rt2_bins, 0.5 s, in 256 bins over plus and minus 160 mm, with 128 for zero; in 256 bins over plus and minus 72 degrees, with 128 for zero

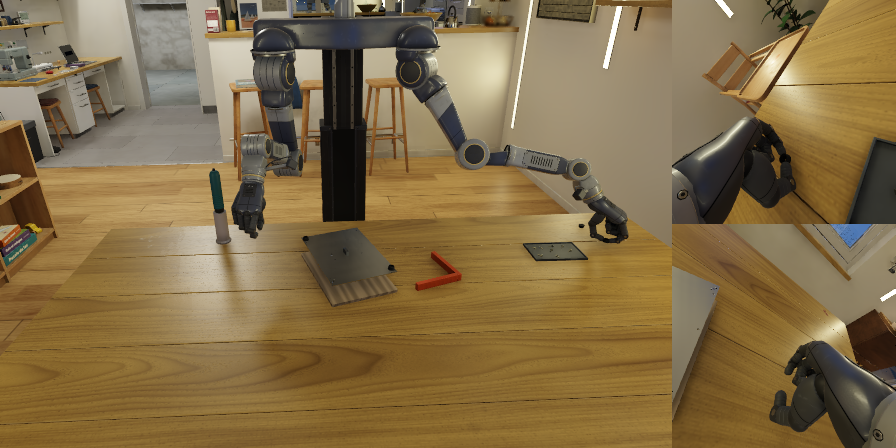R 401 -258 113, 0 -1 -100, 99 -15 0, 15, tips 17 26 107, 17 67 108, 6 44 74, -10 40 66, -22 39 60. L 333 755 12, 2 4 -100, -58 -82 -5, 4, tips 18 -32 107, 19 -59 109, 6 -44 69, -9 -41 61, -21 -40 55. Base. Camera 1495 -88 677, -90 3 -44, 4 100 -2

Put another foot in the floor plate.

0 128 128 128 128 128 128 214 128 128 128 128 128 128 128 128 128 128 128 128 128 128 128 128 128 130 128 128 128 254 128 128 128 128 128 128 128 128 128 127 128 127 128 128 128 128 128 128
